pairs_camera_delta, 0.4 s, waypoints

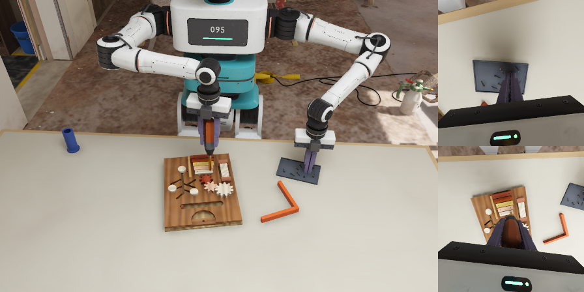R -31 -16 1239, 0 75 66, 97 16 -17, 33. L 319 82 1366, 0 75 66, 99 7 -8, 2. Base. Camera 975, 0 -75 -66

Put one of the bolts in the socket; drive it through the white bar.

R: position x=+2 y=+1 z=-1 rotation rx=-0.2 ry=+0.0 rz=-0.1 grip=-10 | L: position x=+0 y=+2 z=+2 rotation rx=-0.1 ry=+0.2 rz=+0.0 grip=+3 | base forward=+0 left=+0 turn_left=+0.0
